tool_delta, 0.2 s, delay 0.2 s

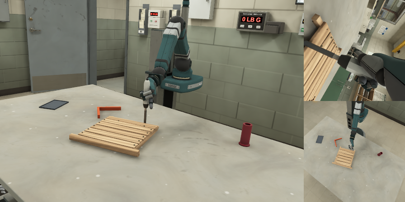R -54 352 1167, -80 37 -47, 48 -6 -87, 0, tips 65 96 79, 21 33 71, 5 34 61. Base. Camera 501, 2 29 96, 100 -6 0

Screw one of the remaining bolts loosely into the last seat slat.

R500502501500501500500t499499502i500501492m500504494 B500500500
